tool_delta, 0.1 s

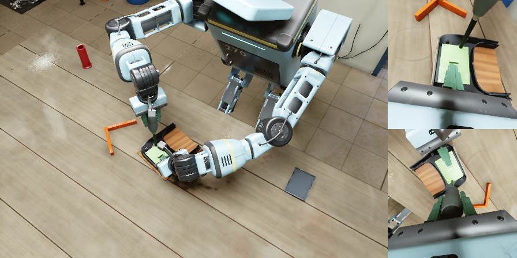R -152 883 697, 0 100 -1, -89 -1 -47, 37. L -118 1026 626, -44 70 57, 80 1 61, 0. Base. Camera 1062, -1 80 60, 100 1 0

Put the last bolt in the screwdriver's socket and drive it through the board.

R500500506501500501463 L496501503500499499501 B500500500
